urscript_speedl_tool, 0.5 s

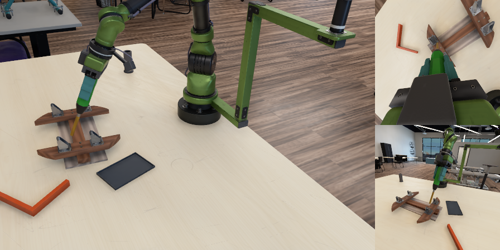R -273 448 868, -39 92 -5, 2 7 100, 33. Camera 674, 2 54 84, 100 -3 0

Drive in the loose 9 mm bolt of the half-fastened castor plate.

speedl(in_tool([0.102, -0.062, 0.044, -0.11, -0.72, 0.00]), a=5)
rq_move(255)
